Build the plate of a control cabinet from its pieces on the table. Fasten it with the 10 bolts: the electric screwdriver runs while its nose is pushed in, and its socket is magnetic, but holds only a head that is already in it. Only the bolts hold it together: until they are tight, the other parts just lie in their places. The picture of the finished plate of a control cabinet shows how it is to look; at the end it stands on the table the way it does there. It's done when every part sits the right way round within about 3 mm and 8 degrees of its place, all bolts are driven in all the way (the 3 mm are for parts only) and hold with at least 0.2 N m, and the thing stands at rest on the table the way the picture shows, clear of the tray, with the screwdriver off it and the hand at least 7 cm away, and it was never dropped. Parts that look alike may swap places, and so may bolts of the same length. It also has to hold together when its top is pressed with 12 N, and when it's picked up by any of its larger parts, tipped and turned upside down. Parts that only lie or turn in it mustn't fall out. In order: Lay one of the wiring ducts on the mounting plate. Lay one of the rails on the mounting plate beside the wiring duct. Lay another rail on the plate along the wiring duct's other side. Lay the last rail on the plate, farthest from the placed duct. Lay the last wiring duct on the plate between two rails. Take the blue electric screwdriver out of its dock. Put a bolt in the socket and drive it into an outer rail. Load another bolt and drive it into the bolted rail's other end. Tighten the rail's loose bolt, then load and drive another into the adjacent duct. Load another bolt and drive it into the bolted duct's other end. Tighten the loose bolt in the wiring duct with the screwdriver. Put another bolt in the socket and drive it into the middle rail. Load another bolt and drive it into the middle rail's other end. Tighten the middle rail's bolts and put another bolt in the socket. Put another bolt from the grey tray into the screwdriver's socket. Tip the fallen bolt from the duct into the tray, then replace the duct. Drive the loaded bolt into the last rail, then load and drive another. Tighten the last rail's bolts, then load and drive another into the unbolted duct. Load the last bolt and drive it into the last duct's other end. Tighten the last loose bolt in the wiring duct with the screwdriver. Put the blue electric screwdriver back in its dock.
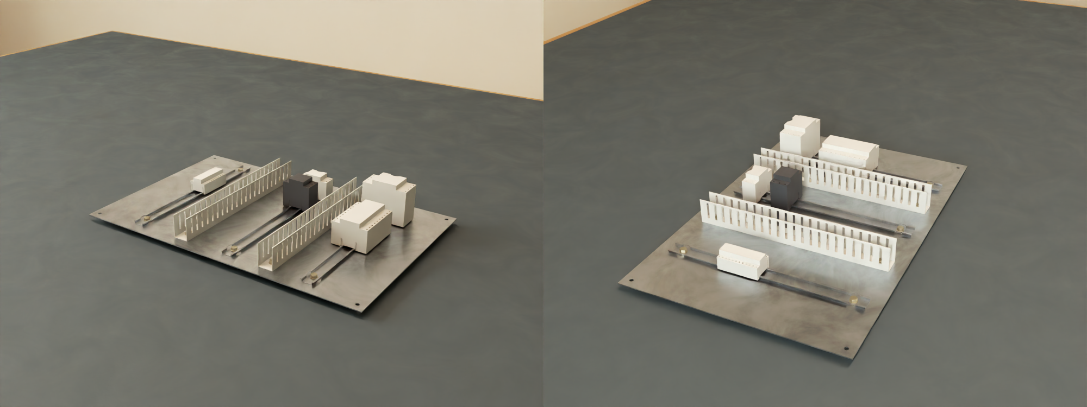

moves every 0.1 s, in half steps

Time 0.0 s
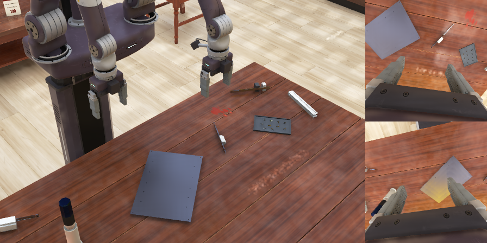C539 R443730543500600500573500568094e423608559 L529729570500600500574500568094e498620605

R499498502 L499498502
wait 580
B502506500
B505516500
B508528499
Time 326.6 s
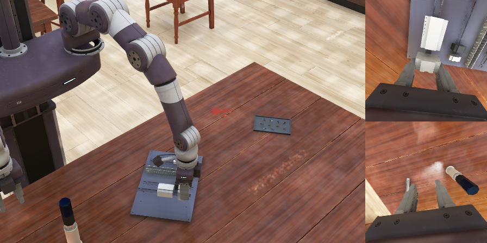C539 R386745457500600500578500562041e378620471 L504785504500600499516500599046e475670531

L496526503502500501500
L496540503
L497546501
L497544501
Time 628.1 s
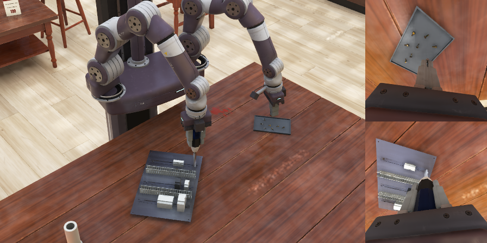C539 R513773551500600500595500530032e470667578 L595795620516599504474500597002e550682635

hold
hold
hold
hold
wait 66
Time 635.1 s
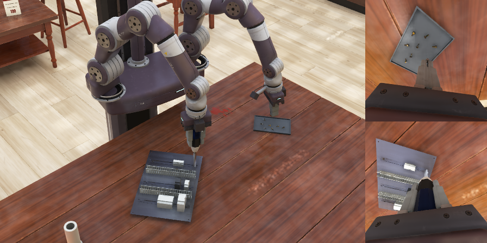C539 R513773551500600500595500530032e470667578 L595795620516599504474500597002e550682635

hold
hold
hold
hold
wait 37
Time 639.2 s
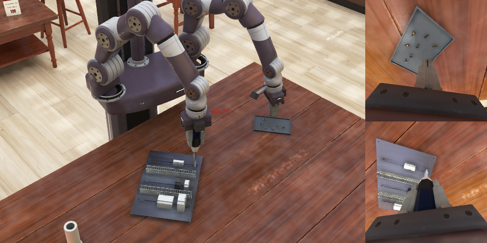C539 R513773551500600500595500530032e470667578 L595795620516599504474500597002e550682635

hold
hold
hold
hold
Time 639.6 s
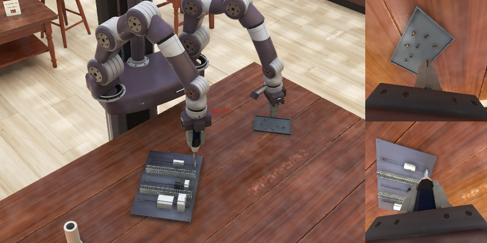C539 R513773551500600500595500530032e470667578 L595795620516599504474500597002e550682635

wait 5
L497498501
R497496501 L489496499500500504500
R497484501 L478494495500496509500
R496464503 L460492490499492515500
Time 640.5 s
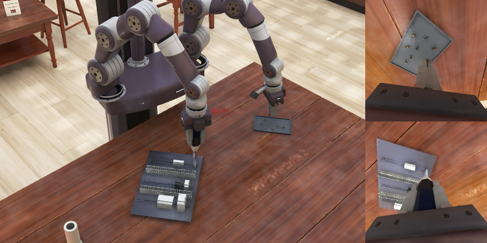C539 R513772551500600500595500530032e470667578 L594795620514599504474500596002e549681635

R498440504 L444486485497490521500e487490499
R500432512502498496500 L432480483495488527500
R506438522507494492500 L424478481492486532500
R513450539512490486500 L423480478491486534500
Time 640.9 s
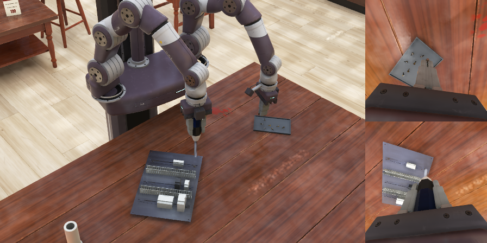C539 R513760553503600502595496531033e464662582 L580792616495600501465497594002e546678635

R519462552515488481500 L424482476488486534500
R523470565518486476500 L425482475486486533500
R525474575518484471500 L425480475483486532500
R526474581517484468500 L425480475482486529500
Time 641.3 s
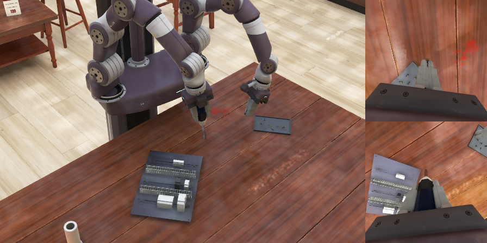C539 R518754564516598513590480538032e458658587 L567789611476597493458496591002e545677635

R531474585516484467500 L425480475480486528500e501486503
R532474586514486467500 L431478476481488526500
R532476584511488467500 L441480479481488522500e506486501
R526488569508492473500e481506522 L456486485487490516500
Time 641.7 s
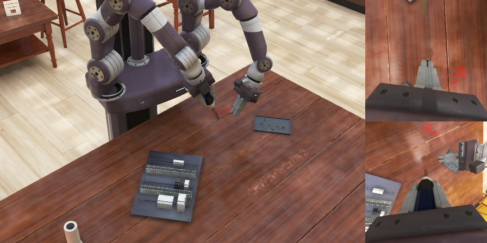C539 R525749582536590524578456544032e454655592 L552785606460589478450499587002e544674636

R522498551506496481500 L470490493491494509500e504494502
R516506529503498490500 L484494496494498506500
R511506513
R504508505501500498500
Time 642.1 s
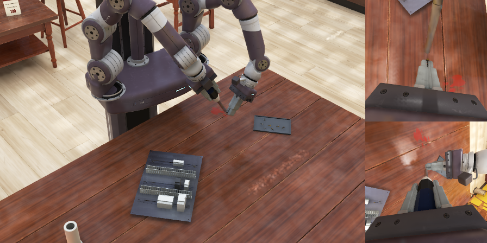C539 R530750591545585528572447545032e454656594 L547783604455585471447500585002e545673636

R499500502
hold
hold
hold
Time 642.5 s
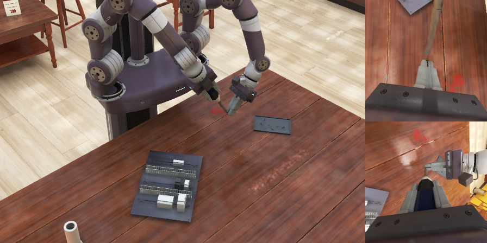C539 R530751591546584528571446545032e455657594 L547783604455585471447500585002e545673636

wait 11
L497498501
R497498501
R498502504
R500506509
R500508512
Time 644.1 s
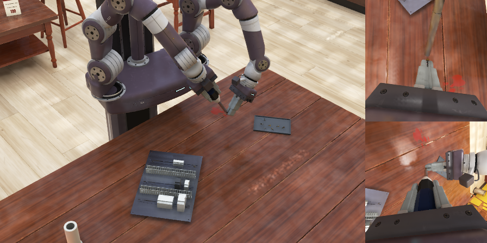C539 R530752592546584528572446545032e455657594 L547783605455585471447500585002e545673636

R501506510
R502506508
hold
R499500502
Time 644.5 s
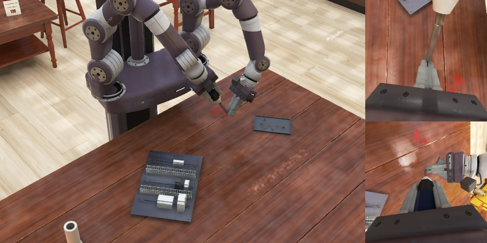C539 R531754594546584528572446545032e457658594 L547783605455585471447500585002e545673636

hold
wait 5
R498498499
R498500499
R498502499
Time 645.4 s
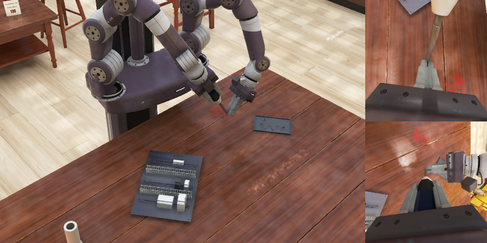C539 R531754594546584528572446545032e457658594 L547783605455585471447500585002e545673636

R499502502
R501504503
R501504503
R501506503 L497496501500500500500
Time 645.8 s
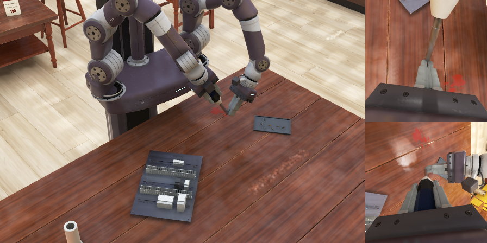C539 R532755594546584528571446545032e458659594 L547784605456585472447500585002e545673636

R501506503
R501506503
R501504503
R501502503500500500500
